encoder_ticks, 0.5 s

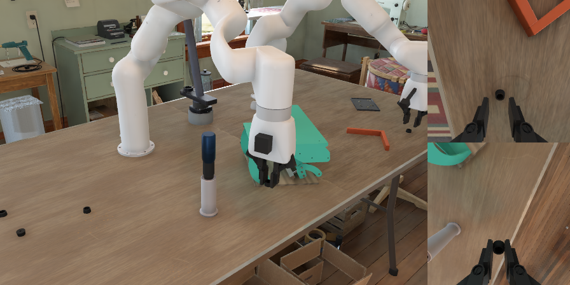R joints 43 34 -49 97 29 62 -123, 636 -293 143, 0 0 -100, 95 31 0, 18. L joints 9 37 -35 103 27 49 -129, 592 538 54, 0 0 -100, -100 0 0, 31. Camera 1172 -912 616, -69 58 -43, 64 77 0
2539,2438,1494,3152,2374,2751,650,18,2147,2471,1653,3216,2355,2603,585,31

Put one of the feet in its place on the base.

2591,2461,1544,3035,2350,2819,647,12,2147,2471,1653,3216,2355,2603,585,31
